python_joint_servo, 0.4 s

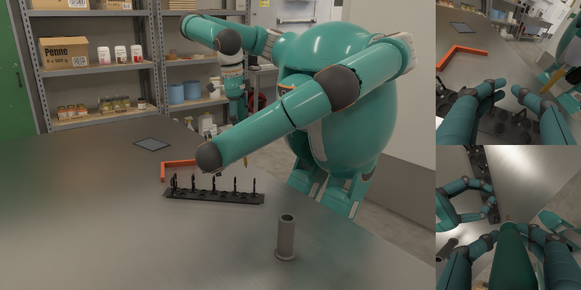R joints 113 41 -84 105 -69 80 44, 372 3 980, -14 3 -99, -74 -66 9, 26, tips 0 -22 144, 12 21 146, -12 22 147. L joints 94 38 -105 66 -8 69 168, 438 -9 865, -53 -71 -47, -85 48 23, 8, tips 0 13 146, 12 -12 147, -12 -13 147. Torso joints 460. Base. Camera 889 732 1259, -48 -80 -36, -85 52 -2
right.servo_j([1.972, 0.716, -1.458, 1.833, -1.212, 1.392, 0.764])
right.gripper.move(0.026)
right.move_thumb(0.000, -0.022, 0.144)
right.move_index(0.012, 0.021, 0.146)
right.move_middle(-0.012, 0.022, 0.147)
left.servo_j([1.640, 0.656, -1.838, 1.144, -0.148, 1.198, 2.930])
left.gripper.move(0.008)
left.move_thumb(0.000, 0.013, 0.146)
left.move_index(0.012, -0.012, 0.147)
left.move_middle(-0.012, -0.013, 0.147)
torso.move(0.460)
base.move(0.000, 0.000, 0.000)

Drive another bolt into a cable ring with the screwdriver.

right.servo_j([1.995, 0.591, -1.502, 1.858, -1.409, 1.322, 0.793])
right.gripper.move(0.011)
right.move_thumb(0.000, 0.006, 0.131)
right.move_index(0.012, 0.001, 0.139)
right.move_middle(-0.012, 0.000, 0.139)
left.servo_j([1.639, 0.656, -1.838, 1.145, -0.148, 1.198, 2.930])
left.gripper.move(0.009)
